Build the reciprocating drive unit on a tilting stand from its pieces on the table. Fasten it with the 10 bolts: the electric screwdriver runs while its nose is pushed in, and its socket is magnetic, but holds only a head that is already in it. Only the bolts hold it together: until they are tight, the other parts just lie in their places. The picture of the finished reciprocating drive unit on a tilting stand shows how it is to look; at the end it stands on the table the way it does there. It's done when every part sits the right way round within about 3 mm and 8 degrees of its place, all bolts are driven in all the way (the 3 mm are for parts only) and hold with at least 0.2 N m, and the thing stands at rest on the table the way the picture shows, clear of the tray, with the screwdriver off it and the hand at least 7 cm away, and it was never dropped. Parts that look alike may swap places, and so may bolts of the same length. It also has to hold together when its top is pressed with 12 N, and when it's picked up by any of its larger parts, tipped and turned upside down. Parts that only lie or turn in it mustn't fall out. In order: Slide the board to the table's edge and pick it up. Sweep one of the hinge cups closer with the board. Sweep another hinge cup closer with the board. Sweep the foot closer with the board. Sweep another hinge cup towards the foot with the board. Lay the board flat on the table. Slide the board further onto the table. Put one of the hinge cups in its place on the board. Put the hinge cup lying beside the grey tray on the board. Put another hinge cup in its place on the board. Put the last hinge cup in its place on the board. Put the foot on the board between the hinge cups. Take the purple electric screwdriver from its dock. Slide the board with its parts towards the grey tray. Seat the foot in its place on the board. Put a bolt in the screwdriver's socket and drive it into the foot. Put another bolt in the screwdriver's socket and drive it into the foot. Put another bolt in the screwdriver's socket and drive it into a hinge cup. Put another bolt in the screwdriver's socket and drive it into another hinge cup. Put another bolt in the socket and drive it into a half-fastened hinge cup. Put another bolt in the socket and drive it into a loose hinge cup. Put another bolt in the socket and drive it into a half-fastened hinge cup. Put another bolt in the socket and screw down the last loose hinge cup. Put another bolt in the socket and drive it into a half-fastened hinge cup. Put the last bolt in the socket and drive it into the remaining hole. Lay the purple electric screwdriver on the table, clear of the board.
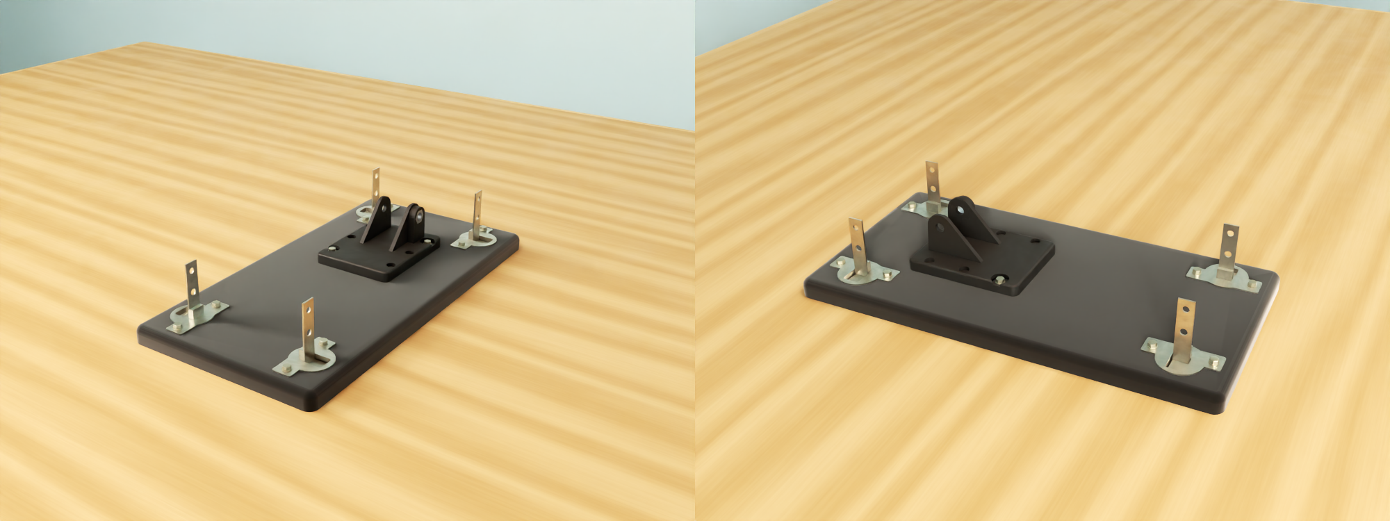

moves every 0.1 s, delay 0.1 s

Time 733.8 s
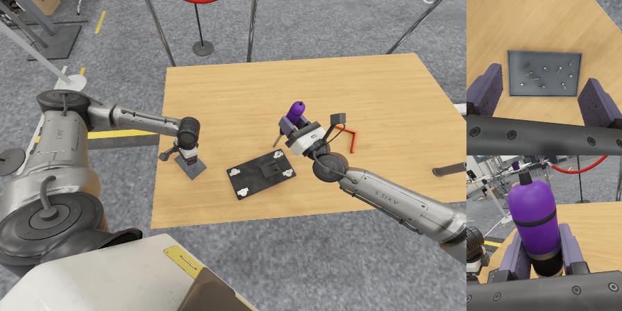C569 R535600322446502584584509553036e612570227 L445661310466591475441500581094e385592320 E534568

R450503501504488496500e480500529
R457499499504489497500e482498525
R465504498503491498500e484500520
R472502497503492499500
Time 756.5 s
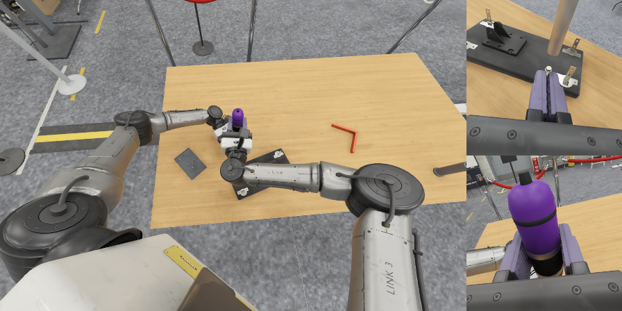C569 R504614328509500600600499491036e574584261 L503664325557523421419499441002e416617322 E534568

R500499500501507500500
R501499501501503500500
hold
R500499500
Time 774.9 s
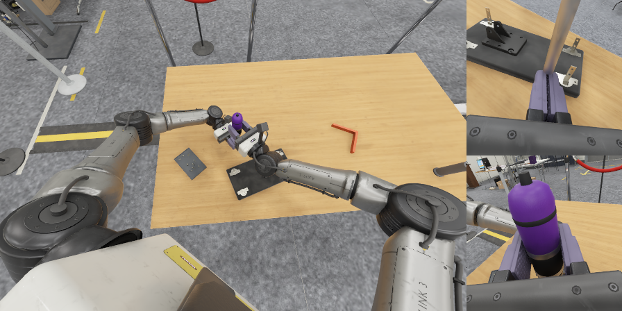C569 R501620327440500580580500560036e590583250 L503664325557524421419499441001e416617322 E534568

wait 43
L500500500500500500515
L500500500500500500510
hold
hold
hold
hold
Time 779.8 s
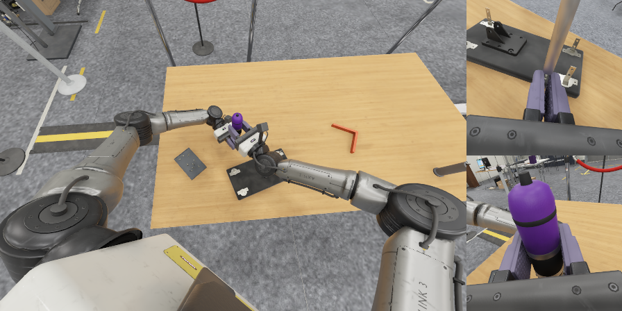C569 R501620327440500580580500560036e590583250 L503664324557523421419499441011e416617322 E534568

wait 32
L500500501
R500497500 L499501502
R501495500 L498501503
R503494500 L496502506
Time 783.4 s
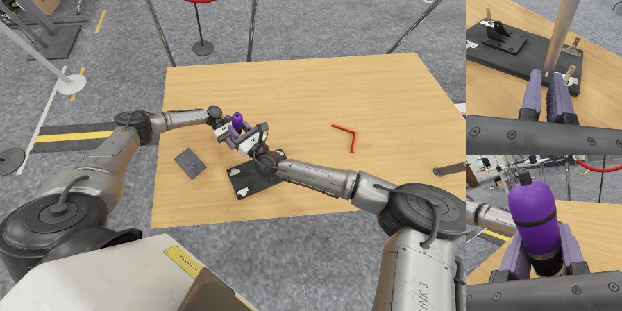C569 R501619327440500580580500560036e590583250 L503665325557523421419499441011e416617322 E534568

R506495498 L494503510
R513497493501499500500 L495503509501500501500
R521499489501498500500 L499502505503501502500
R529504486500497500500e523503477 L508502494504501503500
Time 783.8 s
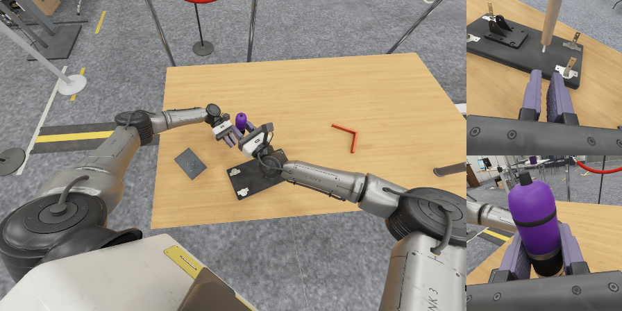C569 R507618324439500579579499561036e596582246 L501666328556526421419499442011e416617322 E534568

R534508484500497500500 L517502482506502504500
R537511482500497500500 L526502471507503504500
R537511483500497500500e523504470 L531502466508502505500
R536511485500497500500 L531504467508502505500
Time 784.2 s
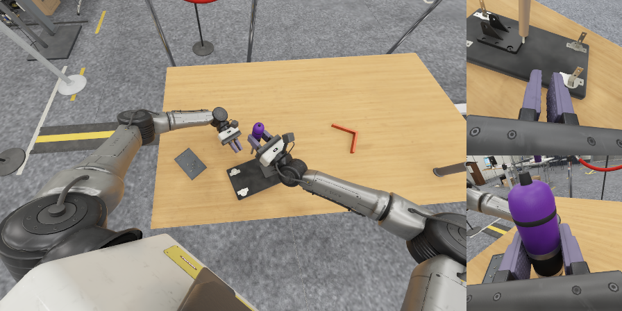C569 R520622318436500577577499564036e604585236 L509667319552535422417500444011e418617323 E534568

R533511487501497500500 L526507471507502504500
R525514489 L519512479505502503500
R516517493500499500500 L512516487503501502500e513505500
R508519498e499504502 L505520494
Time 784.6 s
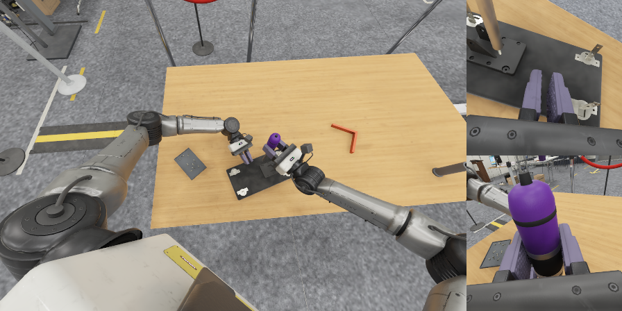C569 R532628312434499575575499566036e610585226 L519671308548545425416500446011e424618323 E534568

R503520500 L501521499
R499518500 L499518500
R499517499 L500512500
R499512500 L501508500
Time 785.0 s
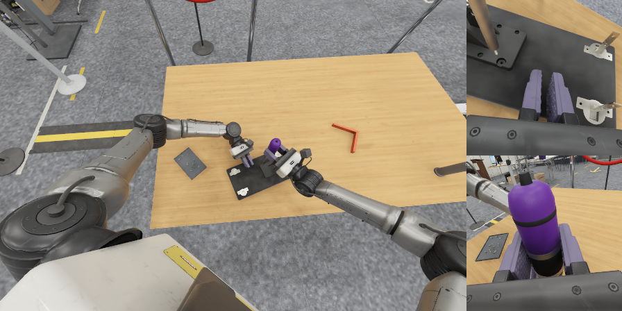C568 R533635312433499574574499567036e609587229 L519677308548546425416500445011e427620321 E534568

R500507501 L500505501
R500502500 L499505501501500501500
hold
R500500499
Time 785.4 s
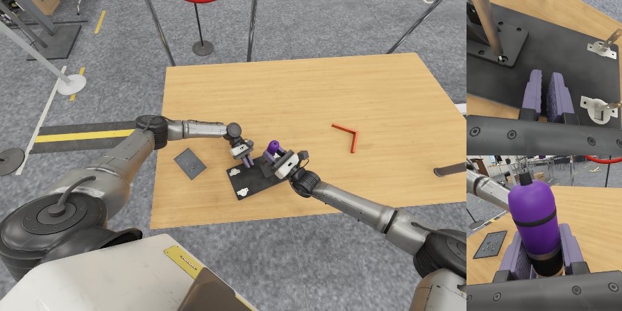C568 R533637313433500574574499567036e608588230 L520677308549546425416500445011e428620321 E534568

hold
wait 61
R499500499
R498501499
R498502499
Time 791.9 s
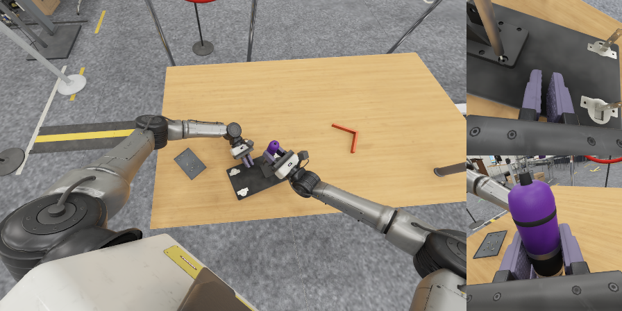C568 R533637313433500574574499567036e608588230 L520677309549546425416500445011e428620321 E534568

R499502499
R500502499
R500502499
R500503500
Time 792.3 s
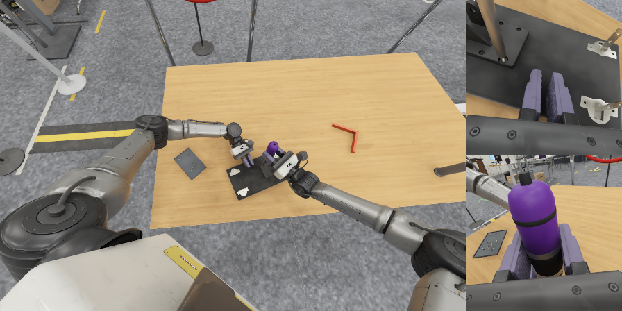C568 R532638312433500574574499567036e608589230 L520677309549546425416500445011e428620321 E534568

R500503500
R500500499 L500500499500500500500
hold
hold
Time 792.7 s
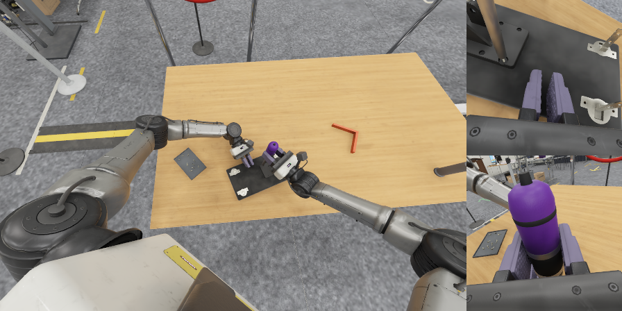C568 R532638312433500574574499567036e608590230 L520677308549545425416500445011e428620321 E534568

hold
hold
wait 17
L500501501
L500502501
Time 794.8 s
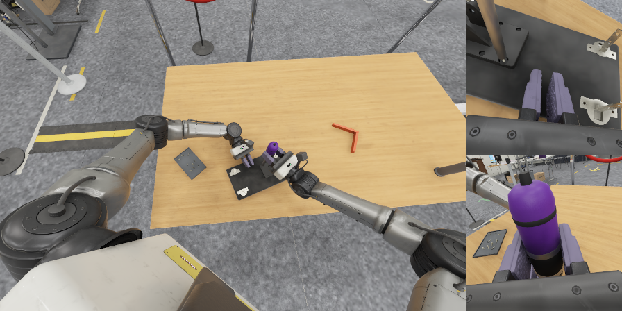C568 R532638312433500574574499567036e608589230 L520677308549546425416500445011e428620321 E534568

L500503500
L499504500
R500499500
L499504499
